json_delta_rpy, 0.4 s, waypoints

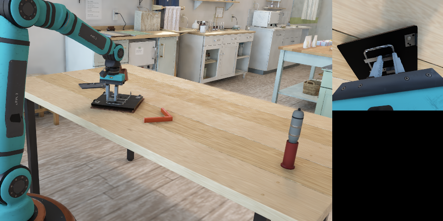R 651 135 804, -2 0 -100, -55 84 1, 27. Base. Camera -366 -1097 1297, 72 62 -32, 67 -74 7

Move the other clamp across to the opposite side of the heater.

{"arm": {"position": {"x": -0.1, "y": 0.6, "z": -0.2}, "rotation": {"roll": 0.0, "pitch": -0.1, "yaw": 0.0}, "grip": 0.39}, "base": {"forward": 0.0, "left": -0.1, "turn_left": 0.0}}
